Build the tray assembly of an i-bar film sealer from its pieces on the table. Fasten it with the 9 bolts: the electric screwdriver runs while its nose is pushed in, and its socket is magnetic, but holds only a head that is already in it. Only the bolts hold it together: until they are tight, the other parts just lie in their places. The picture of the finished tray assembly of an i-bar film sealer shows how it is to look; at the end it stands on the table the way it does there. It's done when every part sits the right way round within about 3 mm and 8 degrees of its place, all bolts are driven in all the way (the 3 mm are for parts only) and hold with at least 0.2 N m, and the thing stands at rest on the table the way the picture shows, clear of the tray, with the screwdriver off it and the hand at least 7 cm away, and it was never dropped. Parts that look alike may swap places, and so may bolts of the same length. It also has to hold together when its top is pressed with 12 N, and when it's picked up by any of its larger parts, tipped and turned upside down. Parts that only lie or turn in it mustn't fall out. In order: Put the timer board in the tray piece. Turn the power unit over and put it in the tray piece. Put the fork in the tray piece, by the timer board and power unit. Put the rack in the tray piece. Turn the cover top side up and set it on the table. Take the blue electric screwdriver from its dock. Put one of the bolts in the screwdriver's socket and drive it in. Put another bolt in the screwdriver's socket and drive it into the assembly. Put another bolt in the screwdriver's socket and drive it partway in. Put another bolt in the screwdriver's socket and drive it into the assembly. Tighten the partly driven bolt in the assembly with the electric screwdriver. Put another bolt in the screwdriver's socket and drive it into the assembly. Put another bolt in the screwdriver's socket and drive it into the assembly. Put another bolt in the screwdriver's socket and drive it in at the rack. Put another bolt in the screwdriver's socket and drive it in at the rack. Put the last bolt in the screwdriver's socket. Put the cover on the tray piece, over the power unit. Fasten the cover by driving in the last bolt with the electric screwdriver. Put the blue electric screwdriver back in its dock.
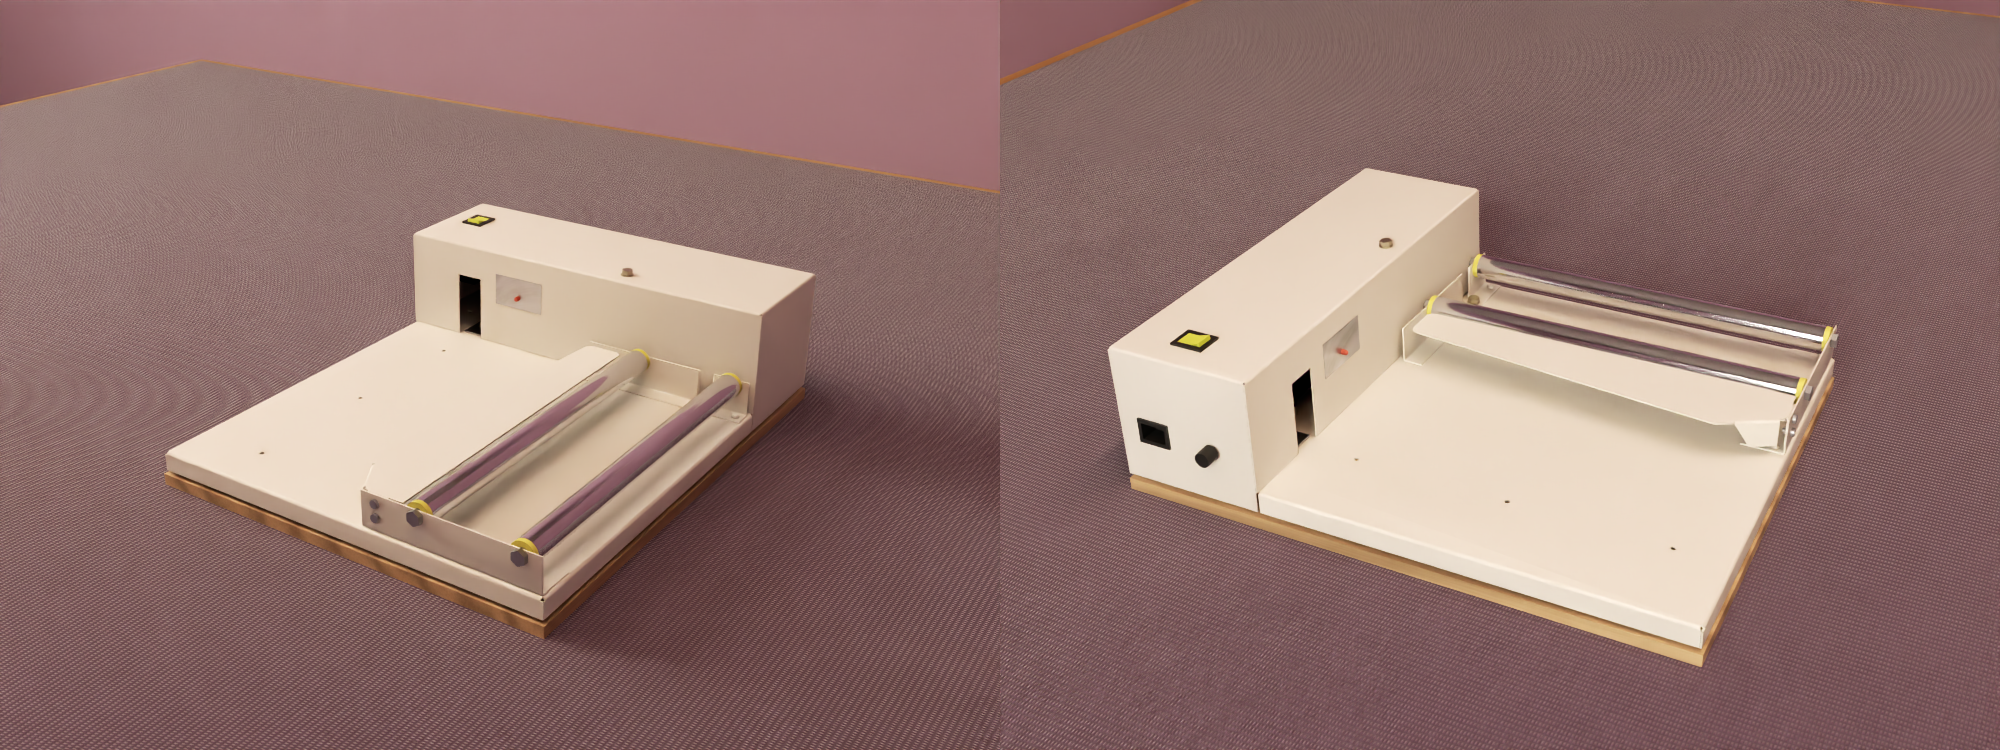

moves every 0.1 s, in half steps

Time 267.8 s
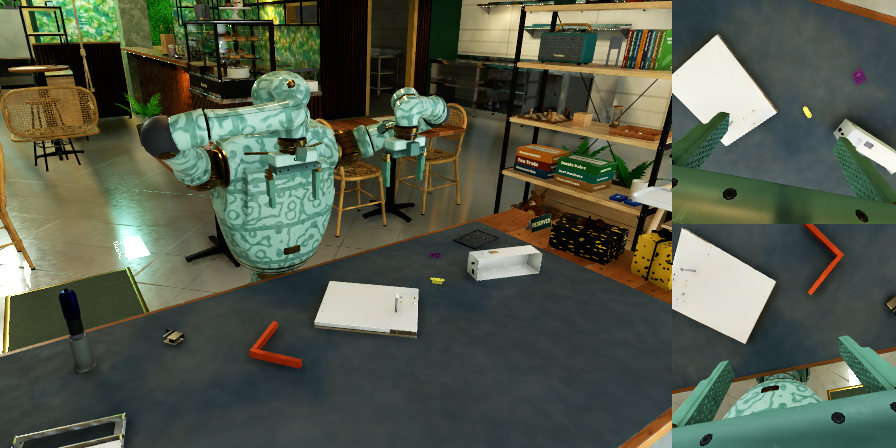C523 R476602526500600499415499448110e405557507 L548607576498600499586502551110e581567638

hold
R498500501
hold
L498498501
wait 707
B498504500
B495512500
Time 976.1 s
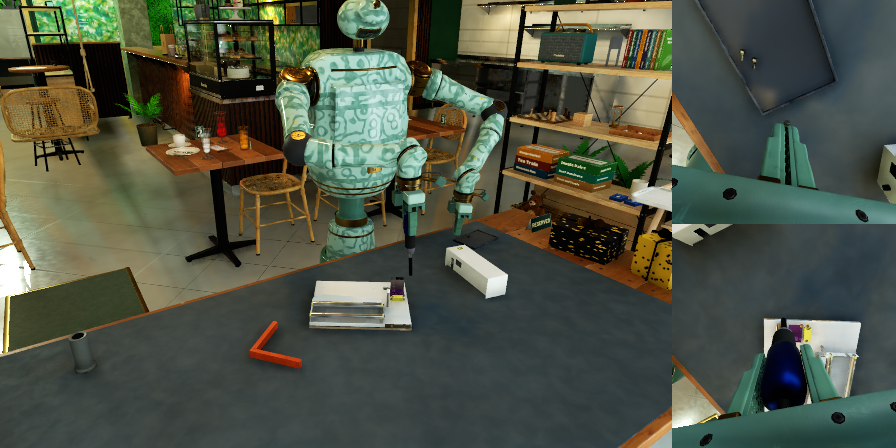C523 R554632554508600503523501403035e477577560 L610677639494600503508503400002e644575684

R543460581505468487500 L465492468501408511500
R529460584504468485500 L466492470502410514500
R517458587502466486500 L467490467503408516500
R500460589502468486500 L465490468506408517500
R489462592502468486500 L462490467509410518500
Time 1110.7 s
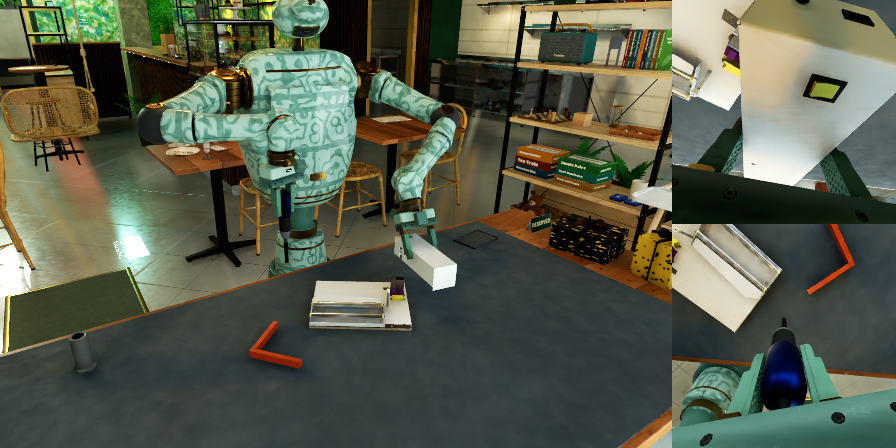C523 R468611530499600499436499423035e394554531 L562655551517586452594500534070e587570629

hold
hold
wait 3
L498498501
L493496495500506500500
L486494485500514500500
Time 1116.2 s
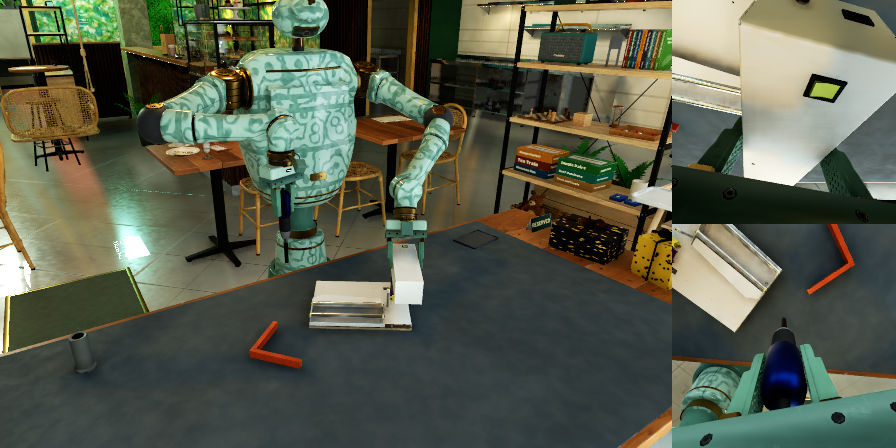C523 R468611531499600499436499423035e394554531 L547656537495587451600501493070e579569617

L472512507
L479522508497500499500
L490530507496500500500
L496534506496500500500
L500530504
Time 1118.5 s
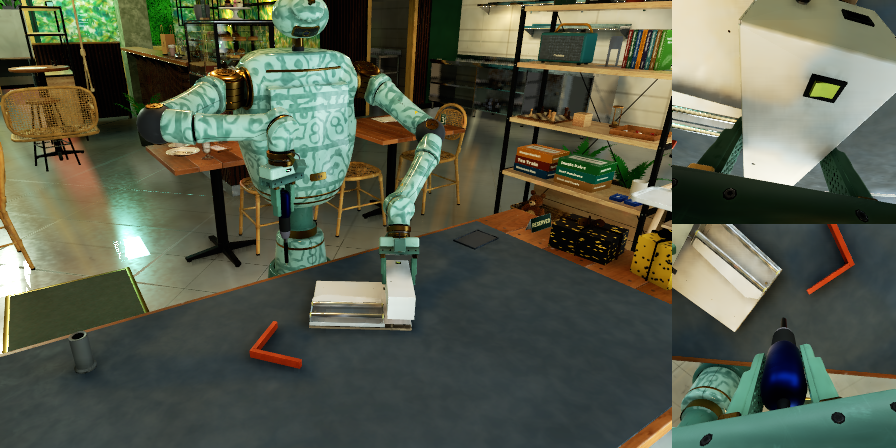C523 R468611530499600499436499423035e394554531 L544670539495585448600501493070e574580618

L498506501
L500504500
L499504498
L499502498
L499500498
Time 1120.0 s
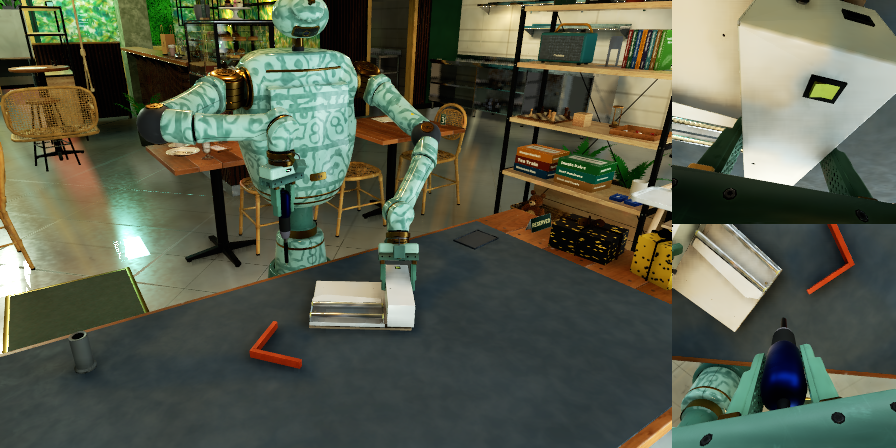C523 R468611531499600499436499423035e394554531 L543674538496587450600501493070e571581616

hold
hold
hold
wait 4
L498498501
hold
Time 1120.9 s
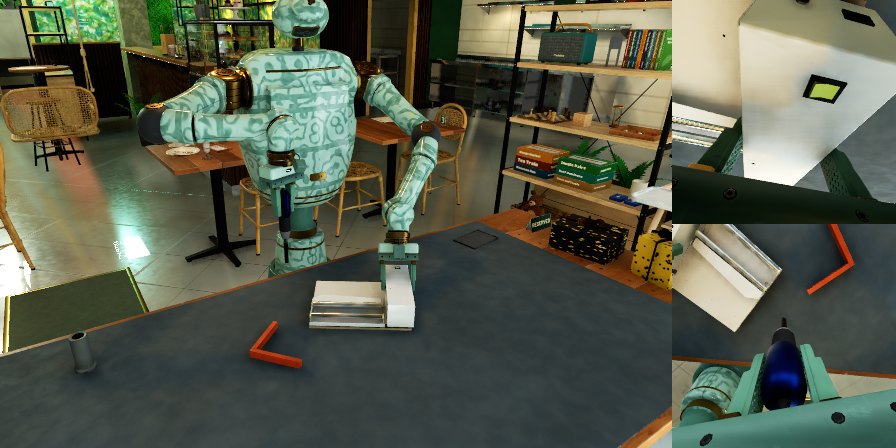C523 R468611531499600499436499423035e394554531 L543674538496587450600501493070e571581616

L496498500500500500500
hold
L496498502
L496496502
L496498502
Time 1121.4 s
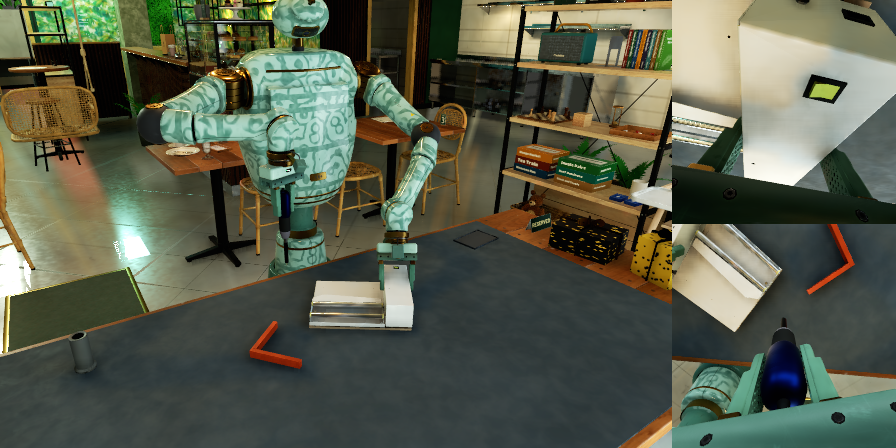C523 R468611530499600499436499423035e394554531 L542674538496587450600501493070e570581616

hold
L496500502
L496498502
L496498502
hold
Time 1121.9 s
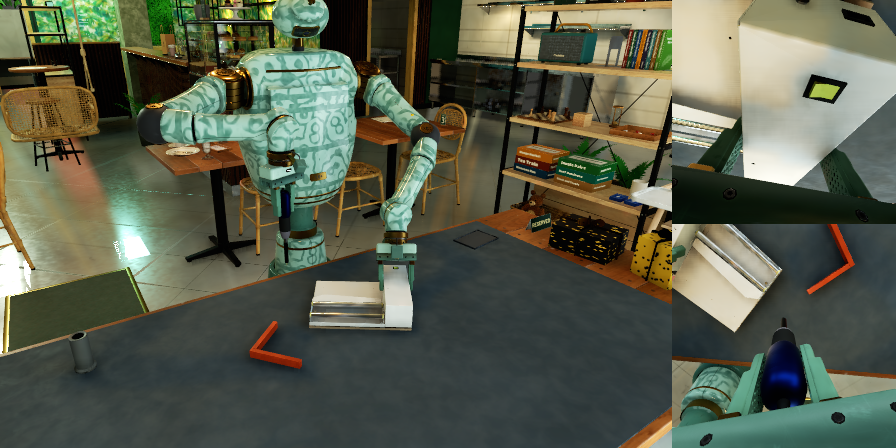C523 R468611530499600499436499423035e394554531 L542674538496587450600500493070e570582615

L494496501
hold
L498498501
hold
hold
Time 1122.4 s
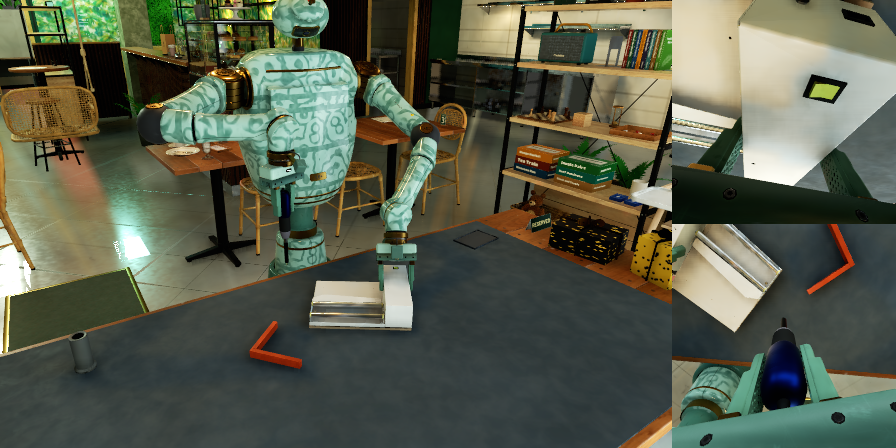C523 R468611531499600499436499423035e394554531 L542674538496587451600500493070e570582615

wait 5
L498496501
hold
L498498501
L498500501
L498502501
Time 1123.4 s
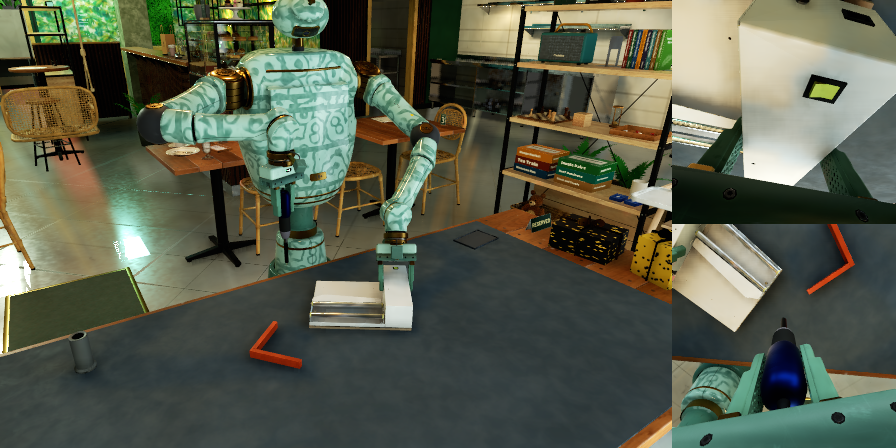C523 R468611531499600499436499423035e394554531 L542675538496587451600500493070e570582615

L498502501
hold
hold
hold
hold
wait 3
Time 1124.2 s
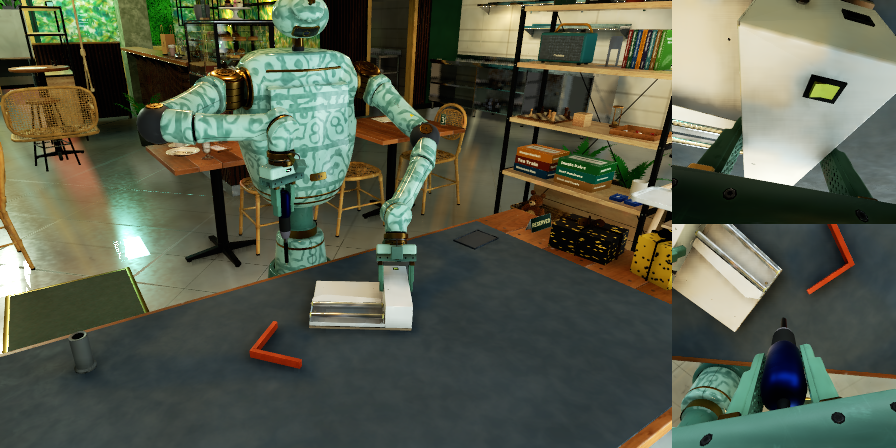C523 R468611531499600499436499423035e394554531 L542675538496587450600500493070e570582616

hold
hold
hold
L498500501
L498502501
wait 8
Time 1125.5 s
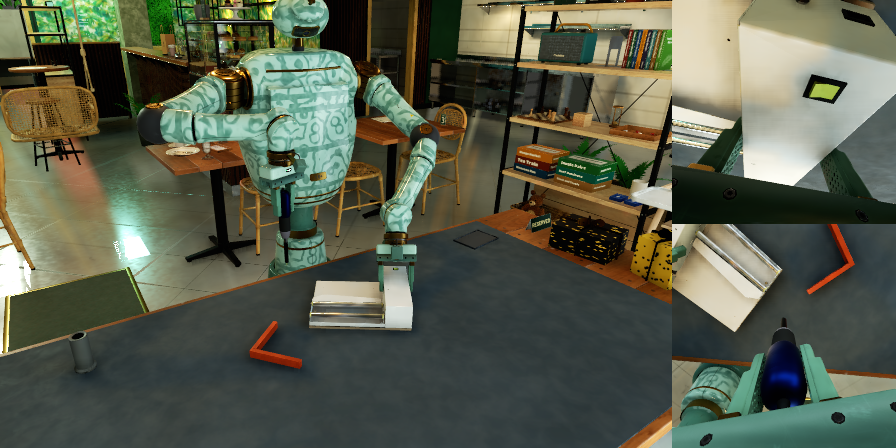C523 R468611531499600499436499423035e394554531 L542675538496586450600501493070e570582616

hold
hold
R507498501
R518500500500498500500
R539504499500496500500
R562508499500494500500
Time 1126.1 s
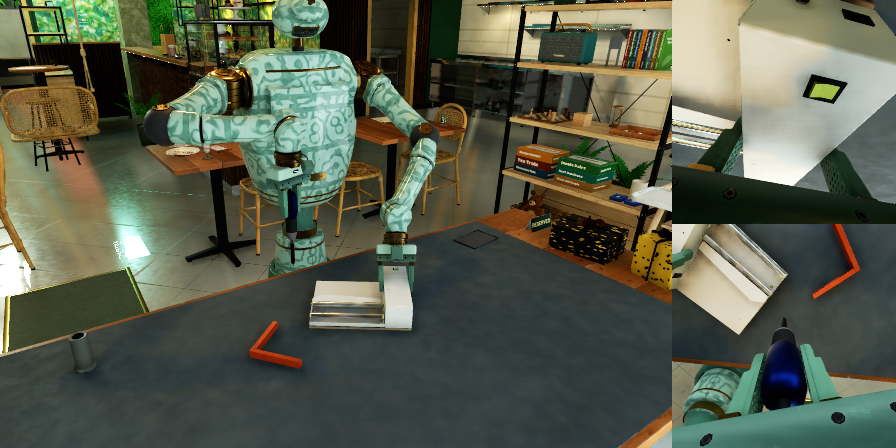C523 R474612530499600499437499422035e398555530 L542675538496586450600500493070e570582616

R582512501499494498500
R594512502499492498500
R600514501499492498500
R605512501499492498500
R605514501499492498500
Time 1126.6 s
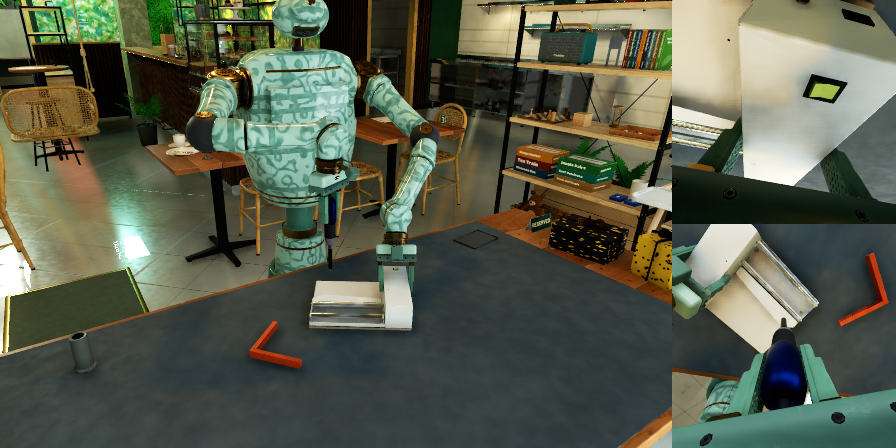C523 R500616531499600500443499418035e423558527 L542675538496587450600501493070e570582616

R602514500499492498500
R601516498499492498500
R603516497499492498500
R598516497497492499500
R592516498497492499500
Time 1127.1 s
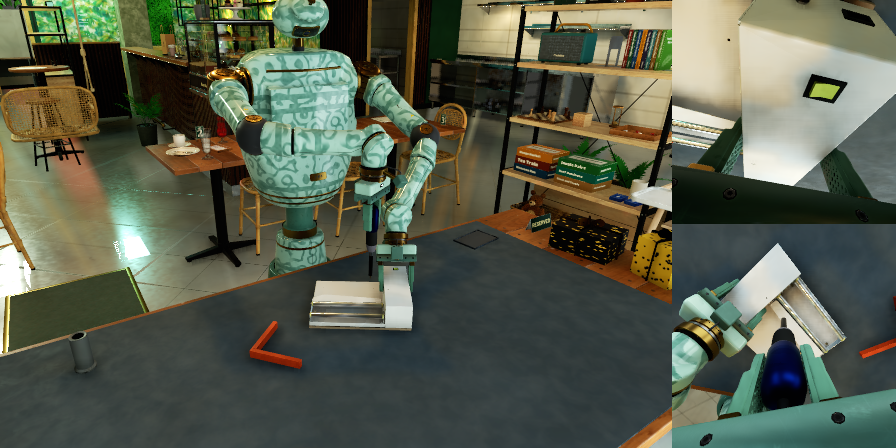C523 R525620530499600499448499414035e451562534 L542675538496587450600501493070e570582616

R576516497499492498500
R557518499
R535516499
R516512501499498498500
R504508500
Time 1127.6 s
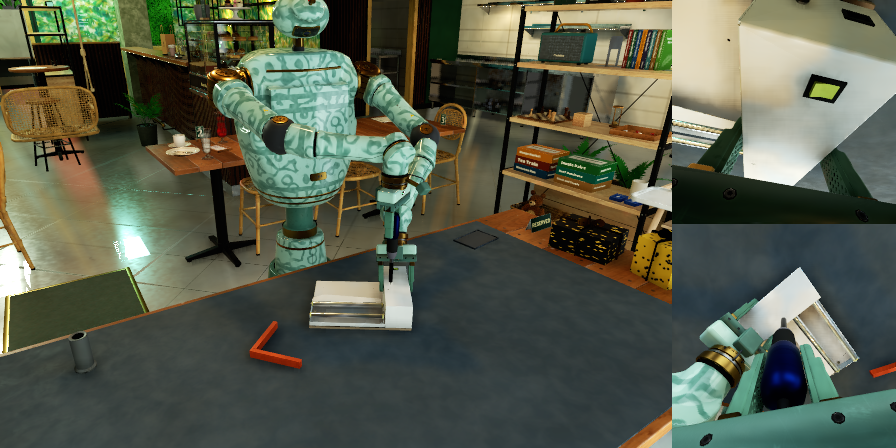C523 R538626530499600499452499412035e465564543 L542675538496587450600501493070e570582616

hold
hold
hold
hold
hold
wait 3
